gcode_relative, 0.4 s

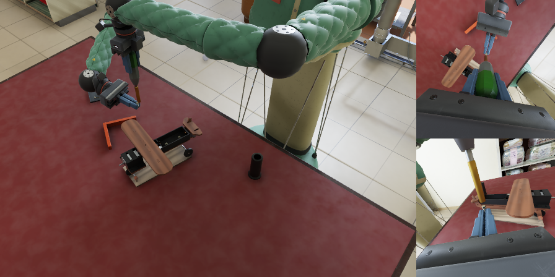R 680 -262 145, -20 97 -15, 98 21 0, 3. L 675 -243 328, 0 1 -100, -98 -21 0, 33. Camera 1254 583 1057, -51 -44 -74, -65 76 0

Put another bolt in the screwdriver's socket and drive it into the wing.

T1 G91 G1 X0.6 Y2.5 Z1.2 A0.0 B0.0 C0.0 S0.0
T2 G91 G1 X0.0 Y-0.1 Z0.0 A0.0 B0.0 C0.0 S20.1
